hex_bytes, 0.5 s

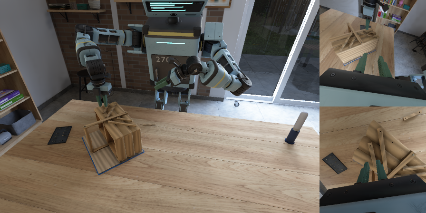R -308 495 791, 0 100 0, 99 0 -14, 21. L -11 394 810, -83 55 11, 13 0 99, 32. Base. Camera 1468, 0 54 84, 100 0 0

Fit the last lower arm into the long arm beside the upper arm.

81D773644800800800CFC4EA919B7187C3887A2AEC800800800
